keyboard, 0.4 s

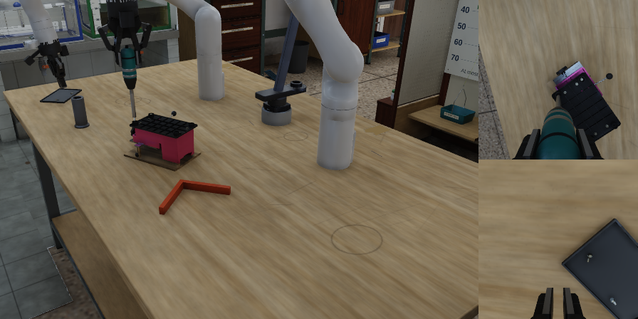R -648 501 1611, 16 99 -2, -60 12 79, 10. L -289 299 1173, -1 100 0, 92 1 39, 36. Camera 586, 0 46 89, 100 0 0

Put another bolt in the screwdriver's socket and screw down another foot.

R> a23 f27 w18 i4 e7 j4 L> x10
